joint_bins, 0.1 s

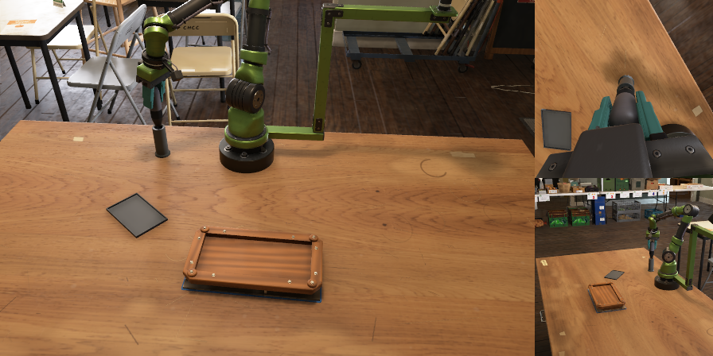R joints 29 -25 -45 134 -50 69 39, -2 -270 188, -9 -20 -98, -91 42 0, 35. Camera 1166 121 830, -79 -4 -61, -6 100 1

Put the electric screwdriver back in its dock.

128 129 127 129 129 125 129 67
